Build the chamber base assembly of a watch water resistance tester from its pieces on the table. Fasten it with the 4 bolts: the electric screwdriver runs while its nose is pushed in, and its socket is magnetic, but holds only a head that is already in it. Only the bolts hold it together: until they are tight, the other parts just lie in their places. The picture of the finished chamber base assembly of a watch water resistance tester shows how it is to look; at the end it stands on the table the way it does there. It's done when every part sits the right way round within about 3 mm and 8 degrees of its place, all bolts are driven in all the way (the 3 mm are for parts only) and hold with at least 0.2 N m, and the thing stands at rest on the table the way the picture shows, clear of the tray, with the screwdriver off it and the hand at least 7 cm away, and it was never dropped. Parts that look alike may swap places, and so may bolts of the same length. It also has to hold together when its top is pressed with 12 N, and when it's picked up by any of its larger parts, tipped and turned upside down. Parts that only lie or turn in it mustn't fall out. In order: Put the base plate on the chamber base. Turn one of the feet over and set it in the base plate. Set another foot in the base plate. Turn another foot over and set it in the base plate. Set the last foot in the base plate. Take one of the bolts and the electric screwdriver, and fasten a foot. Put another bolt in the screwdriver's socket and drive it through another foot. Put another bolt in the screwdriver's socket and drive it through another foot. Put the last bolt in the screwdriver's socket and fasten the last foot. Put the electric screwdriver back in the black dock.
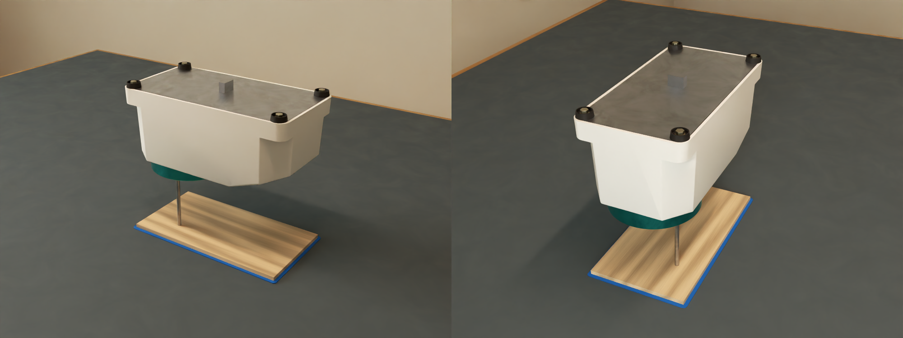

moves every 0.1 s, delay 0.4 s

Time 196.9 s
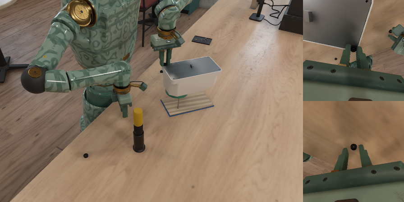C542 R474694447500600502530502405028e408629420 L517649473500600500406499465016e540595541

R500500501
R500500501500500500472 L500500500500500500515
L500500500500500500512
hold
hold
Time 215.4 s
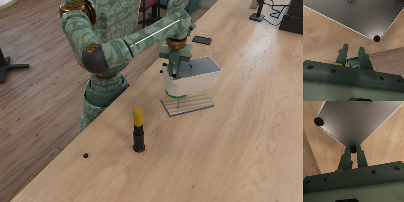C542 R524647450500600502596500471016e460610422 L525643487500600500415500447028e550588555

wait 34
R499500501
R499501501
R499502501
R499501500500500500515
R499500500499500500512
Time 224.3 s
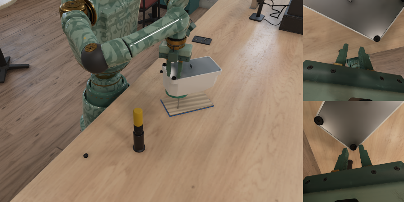C542 R523645450501600501596500471028e459610421 L525643487500600500415500447028e550588555

R460504470510500497500
R459507471510501497500
R458510473510501497500
R459512474510500498500
R459513473510500498500
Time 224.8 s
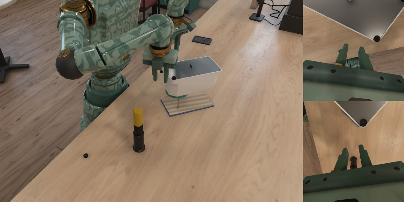C542 R509644438506599515596499471028e441611416 L525643487500600500415500447028e550588555

R459514473509501498500
R457515474509501497500
R458516476509500497500
R460517477509500498500
R462520477509501498500
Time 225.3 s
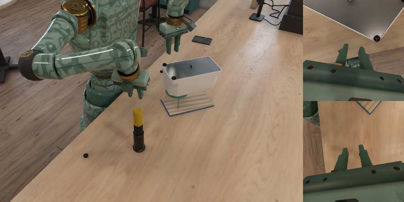C542 R489649424510594532595500470028e412613416 L525643487500600500415500447028e550588555

R461523477508501498500
R461526478508500498500
R461528480508500498500
R465532482507500498500
R468536484506500498500
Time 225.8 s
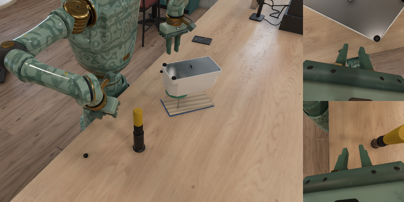C542 R464660409516586549595500469028e395608421 L525643487500600500415500447028e550588555

R476538488505500499500
R484536491503500500500
R492530495501500500500
R497521497
R500511499
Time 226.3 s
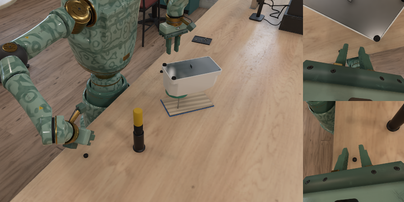C542 R447676399519578560595500469028e394610422 L525643487500600500415500447028e550588555

R500504500
hold
hold
hold
hold
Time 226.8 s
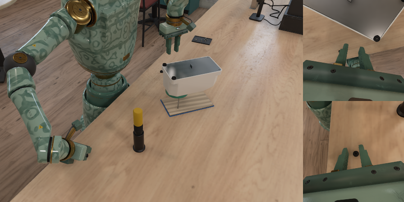C542 R442690396520576562595501469028e399617420 L525643487500600500415500447028e550588555

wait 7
R500503500
R501508500
R500510500
R499510499
R500509499
R500507500
R499505501
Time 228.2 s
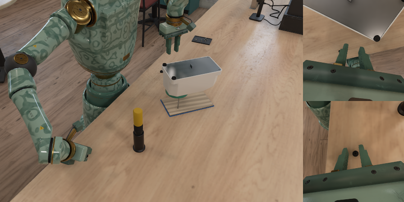C542 R443692396520576562595501469028e400618420 L525643487500600500415500447028e550588555

hold
R500500500
hold
R500499500501500500472
hold
